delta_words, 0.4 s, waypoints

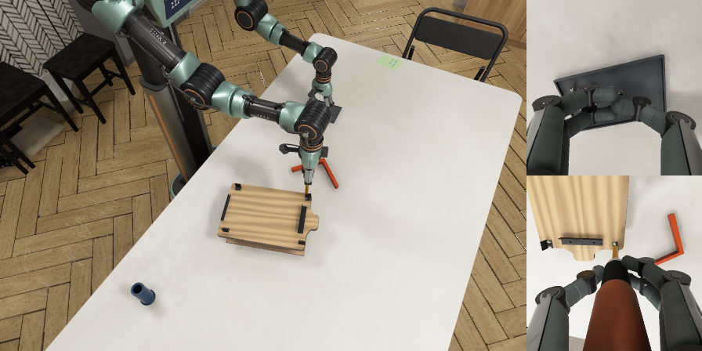R 88 854 569, 0 100 2, 11 -2 99, 18, tips 0 -18 145, 12 16 146, -12 18 146. L 180 1050 1037, 0 100 0, -72 0 69, 0, tips 0 6 128, 12 -4 130, -12 -3 130. Base. Camera 1088, -4 83 56, 100 5 0

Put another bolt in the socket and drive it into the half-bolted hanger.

R right 23 up 29 away 42 tipaway 14 ccw 9 tipright 7 close 15t500532483i500477489m500473486 L left 7 up 13 near 85 tipnear 12 ccw 21 tipleft 8 open 1t500499499i500501499m500501499 B500500500
